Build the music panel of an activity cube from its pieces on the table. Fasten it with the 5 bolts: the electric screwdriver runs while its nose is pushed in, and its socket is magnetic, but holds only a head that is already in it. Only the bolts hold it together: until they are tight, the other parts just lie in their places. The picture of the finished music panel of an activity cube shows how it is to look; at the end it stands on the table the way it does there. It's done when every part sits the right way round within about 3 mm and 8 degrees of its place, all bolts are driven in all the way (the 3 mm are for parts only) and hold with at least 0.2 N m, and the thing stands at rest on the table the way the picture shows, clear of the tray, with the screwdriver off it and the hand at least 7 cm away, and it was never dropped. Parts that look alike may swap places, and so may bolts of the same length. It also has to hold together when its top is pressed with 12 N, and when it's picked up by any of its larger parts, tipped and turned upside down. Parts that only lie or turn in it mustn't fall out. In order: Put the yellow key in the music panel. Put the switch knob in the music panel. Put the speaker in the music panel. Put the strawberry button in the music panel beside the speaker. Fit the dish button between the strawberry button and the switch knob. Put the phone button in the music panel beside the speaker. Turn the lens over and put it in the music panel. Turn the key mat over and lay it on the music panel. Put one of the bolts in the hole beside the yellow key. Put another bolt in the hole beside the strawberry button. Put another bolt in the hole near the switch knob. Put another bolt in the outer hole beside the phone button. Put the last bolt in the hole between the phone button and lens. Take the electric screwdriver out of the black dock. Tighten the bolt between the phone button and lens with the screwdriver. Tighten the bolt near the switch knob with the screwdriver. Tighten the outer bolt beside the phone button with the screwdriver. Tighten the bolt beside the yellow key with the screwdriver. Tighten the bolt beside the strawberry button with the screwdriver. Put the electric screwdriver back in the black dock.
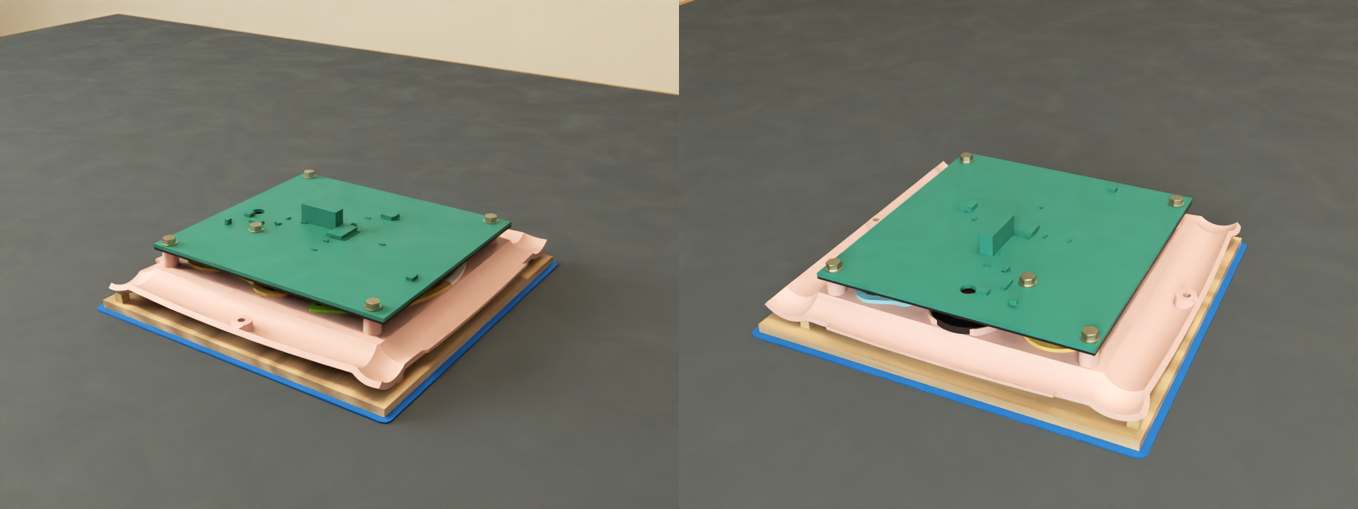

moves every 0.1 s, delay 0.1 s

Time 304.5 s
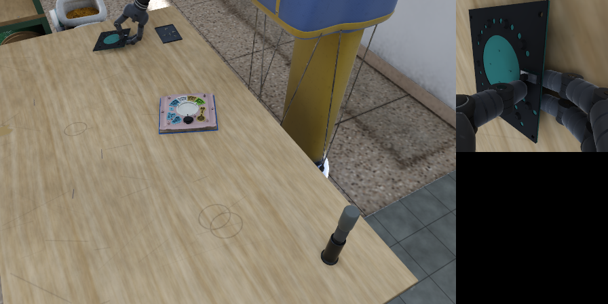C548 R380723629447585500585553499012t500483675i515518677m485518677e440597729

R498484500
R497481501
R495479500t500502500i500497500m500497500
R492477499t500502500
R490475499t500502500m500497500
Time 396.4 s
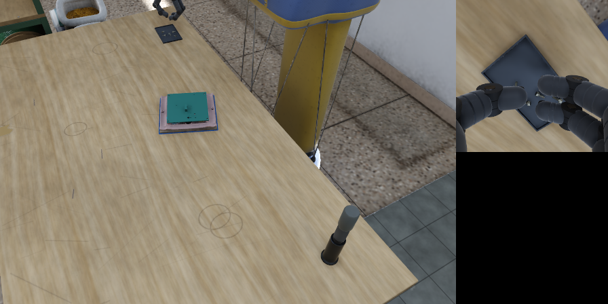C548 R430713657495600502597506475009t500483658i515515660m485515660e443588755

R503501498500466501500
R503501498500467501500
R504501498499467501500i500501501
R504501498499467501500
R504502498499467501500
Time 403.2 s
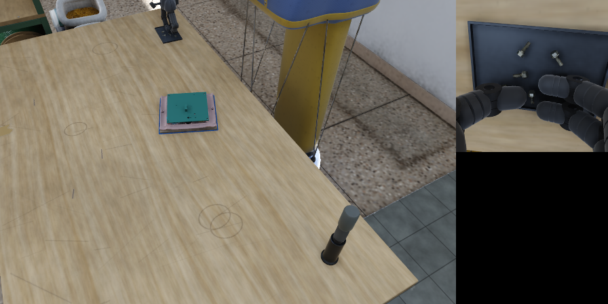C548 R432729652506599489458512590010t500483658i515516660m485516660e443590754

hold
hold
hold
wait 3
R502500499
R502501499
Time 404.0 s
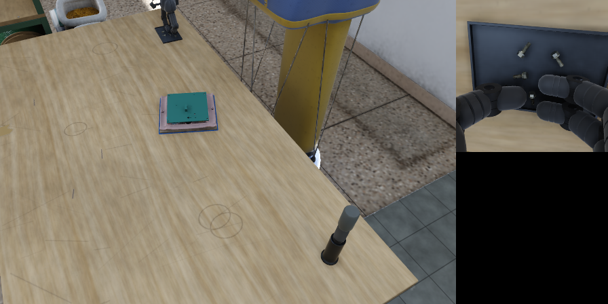C548 R432729652505599489458512590010t500483658i515516660m485516660e443590754

R501501500
R501501500
hold
hold
Ri500501500
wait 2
R501498500
hold
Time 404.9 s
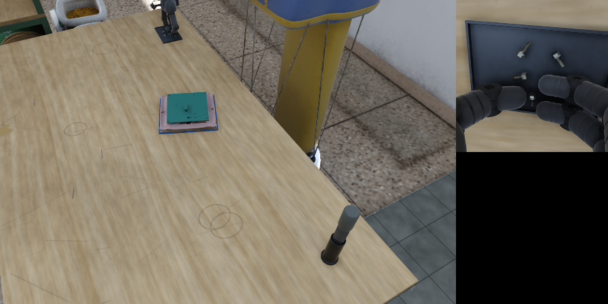C548 R432730652505599489458512590010t500483658i515516660m485516660e443591754

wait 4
Rt500505500i500495500m500495500
hold
Ri500495500m500495500
Rt500504500i500495500m500495500
Ri500495500m500495500
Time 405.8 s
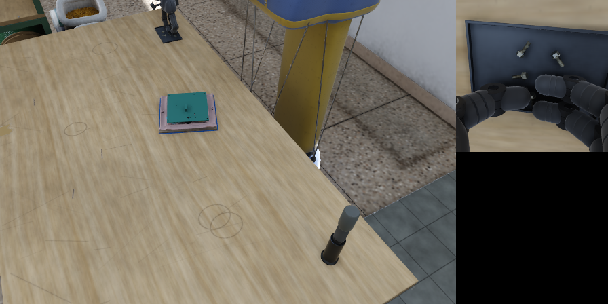C548 R432730652505599489458512590003t500487658i515512660m485512660e443591754

R502500499t500504500
Rt500500499i500499499m500499499
Rt500502499i500498499m500498499
R501499500t500502499i500497499m500497499
Rt500503499m500497499
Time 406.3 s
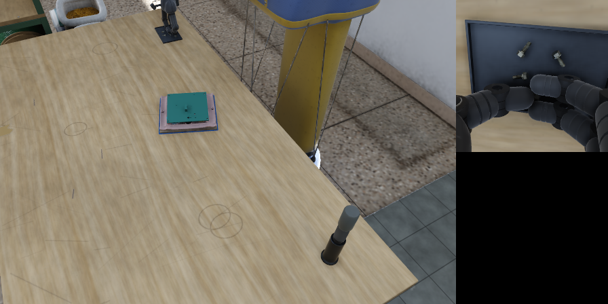C548 R432730652505599489458512590000t500490658i515507659m485507660e443591754

R501500500
hold
hold
hold
hold
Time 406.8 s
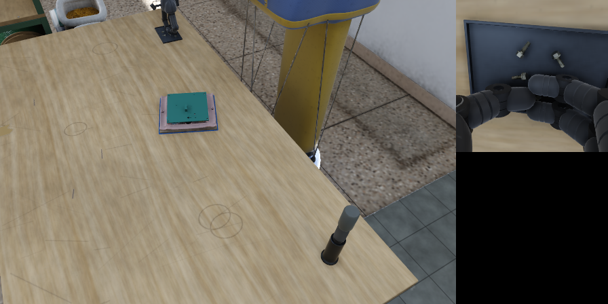C548 R432730652505599489458512590000t500492657i515505659m485505659e443591754

hold
hold
Re506506503
hold
hold
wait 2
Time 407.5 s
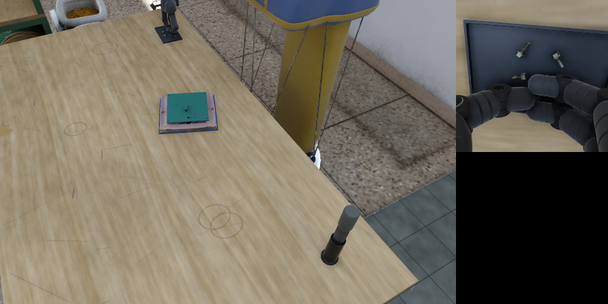C548 R432730652505599489458512590000t500492657i515505659m485505659e444592755

hold
R502495498500501500500
R502487496500502500500
R503478490501503501500
R505472482501506502500
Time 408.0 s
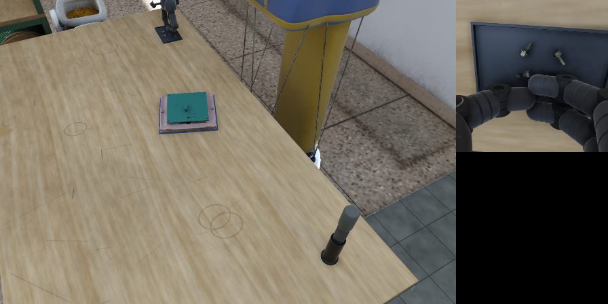C548 R432727651505599489460512591000t500492658i515505659m485505659e444592755

R506471473502509502500
R508473465503511502500
R510479459503511502500
R510487456502510502500e452510455
R510492455502509501500
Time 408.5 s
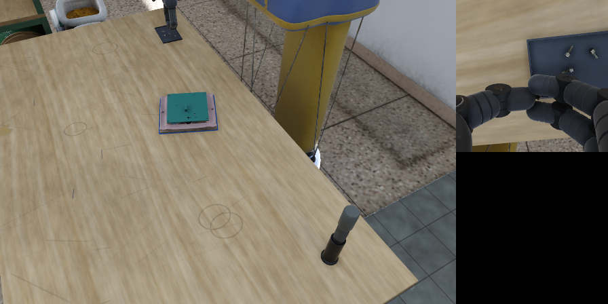C548 R436714633499600492477507597000t500492658i515505659m485505659e430595744

R508494456502507501500
R508497456502507501500
R508498458503508501500e462517440
R508498458503508501500
R509498457502508501500
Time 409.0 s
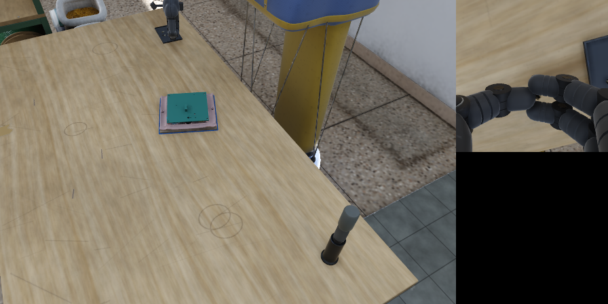C548 R440712609496600497492503600000t500492658i515505659m485505659e403602711

R509498457502508502500e471506433
R509497456502509502500
R509498455503509501500e479497429
R510499455503509501500e482491427
R512500455502509501500e487490428
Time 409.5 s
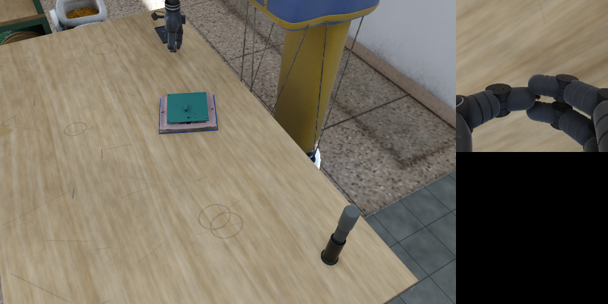C548 R443712587494600501508499600000t500492658i515505659m485505659e387605669

R513500455502509501500e492486430
R511499456502509501500e496471429
R510499456502509501500e499458428
R508499456503508500500e505453430
R507497453502508500500e509463437
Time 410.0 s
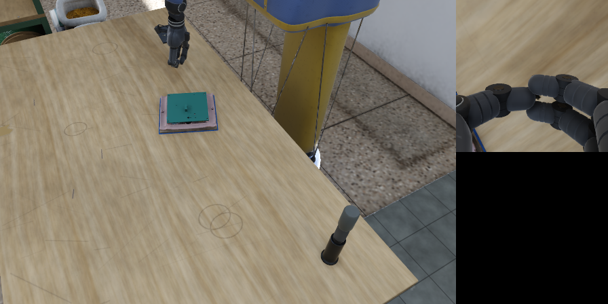C548 R449713563493599507525495597000t500492658i515505659m485505659e383592625

R509498452502509500500e512480445
R511501454502510500500e515483447
R509501454502509500500e516487451
R510501454502509500500e519485453
R510498454502509500500e521482454
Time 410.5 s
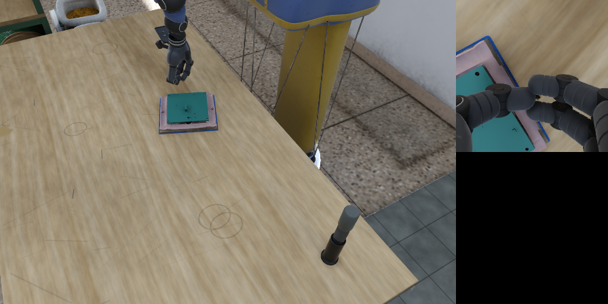C548 R453713534494599515543489589000t500492657i515505659m485505659e391578590

R510499455502509500500
R509498455501508500500
R510502459501507500500e516507470
R509503462502507500500e518502469
R507504471502507500500e518494472
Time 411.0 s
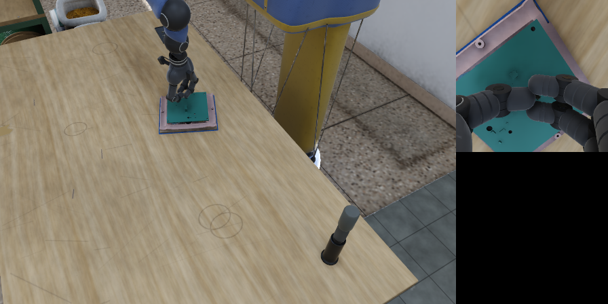C548 R458714510497598519557486581000t500492657i515505659m485505659e402575568

R505505480501506500500e514493479
R503504489500504500500
hold
hold
R501499500
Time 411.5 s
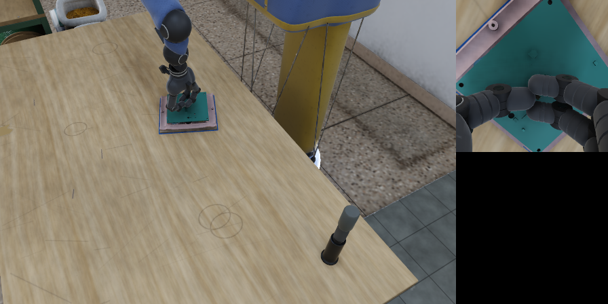C548 R460716502499598522563484576000t500492657i515505659m485505659e408573558

hold
hold
hold
hold
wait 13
R502503499
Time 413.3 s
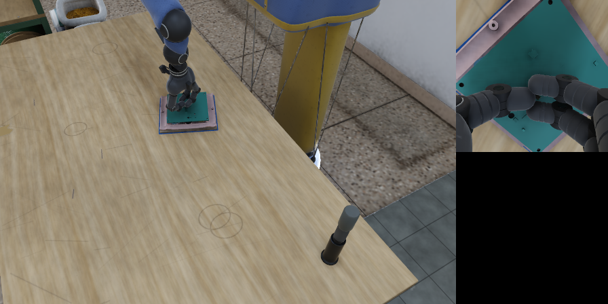C548 R460716502499598521563484576000t500492657i515505659m485505659e408573558

R503505499
R503505499
R502503499
hold
hold
